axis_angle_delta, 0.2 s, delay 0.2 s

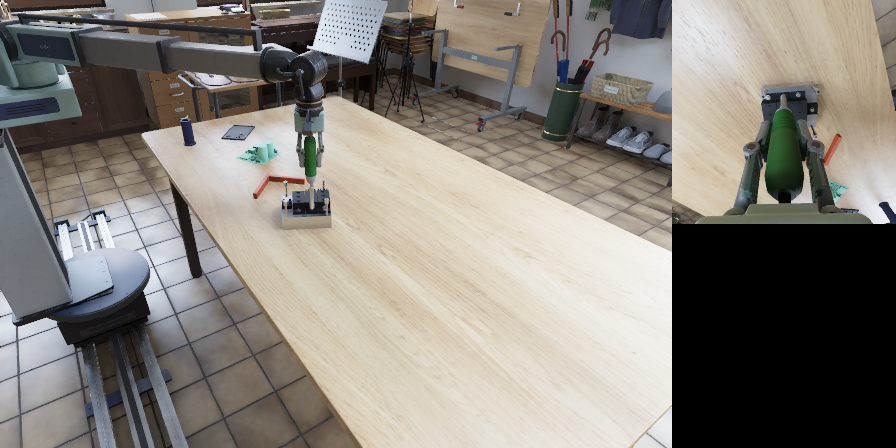R 610 -817 957, 0 1 -100, -88 48 1, 30. Base. Camera 128 -1711 1428, 44 71 -55, 85 -53 1

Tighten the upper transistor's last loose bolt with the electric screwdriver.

position: 0.0 0.0 -0.4; rotation: 0.68 0.73 -0.03 0.2; gripper: 0.0
